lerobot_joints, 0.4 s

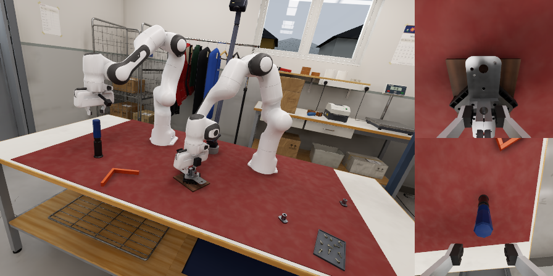R joints -45 -16 21 147 8 49 -112, 450 -533 262, 0 0 -100, 99 -14 0, 56. L joints 66 24 -18 137 20 22 96, 406 6 58, 0 0 -100, -90 43 0, 28. Camera 1262 304 576, -90 -25 -35, -31 94 13
{"right_j1.pos": -44.9, "right_j2.pos": -16.4, "right_j3.pos": 20.9, "right_j4.pos": 146.6, "right_j5.pos": 7.7, "right_j6.pos": 49.1, "right_j7.pos": -111.9, "right_grip.pos": 70, "left_j1.pos": 66.3, "left_j2.pos": 23.5, "left_j3.pos": -17.9, "left_j4.pos": 136.7, "left_j5.pos": 19.8, "left_j6.pos": 21.8, "left_j7.pos": 95.6, "left_grip.pos": 36}

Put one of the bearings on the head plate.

{"right_j1.pos": -44.9, "right_j2.pos": -16.4, "right_j3.pos": 20.9, "right_j4.pos": 146.6, "right_j5.pos": 7.7, "right_j6.pos": 49.1, "right_j7.pos": -111.9, "right_grip.pos": 70, "left_j1.pos": 67.2, "left_j2.pos": 21.7, "left_j3.pos": -19.1, "left_j4.pos": 137.1, "left_j5.pos": 18.5, "left_j6.pos": 23.2, "left_j7.pos": 96.6, "left_grip.pos": 36}
